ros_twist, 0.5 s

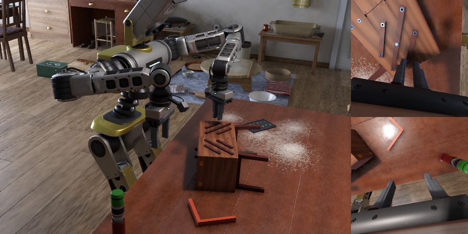R 386 -388 293, 0 1 -100, 12 -99 -1, 66. L 366 91 186, 1 0 -100, -94 33 -1, 17. Base. Camera 987 -1352 885, -45 79 -41, 86 50 2

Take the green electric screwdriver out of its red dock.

right_twist: {linear: {x: -0.020, y: -0.162, z: -0.039}, angular: {x: 0.01, y: -0.01, z: 1.19}}
right_gripper: {position: 0.066}
left_twist: {linear: {x: 0.031, y: 0.172, z: 0.110}, angular: {x: 0.01, y: 0.01, z: 0.00}}
left_gripper: {position: 0.017}
cmd_vel: {linear: {x: 0.000, y: 0.000}, angular: {z: 0.000}}
